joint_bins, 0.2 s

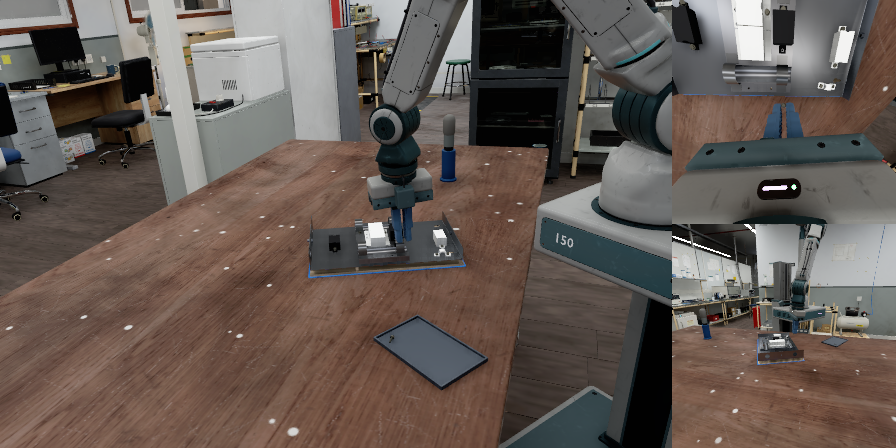R joints 25 36 -25 125 21 26 48, 319 -305 81, -9 -4 -100, -91 40 6, 6. Torso joints 524. Base. Camera 864 394 497, -45 -80 -40, -85 52 -7

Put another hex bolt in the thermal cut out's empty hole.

114 135 106 128 121 116 144 12 128 128 128 128
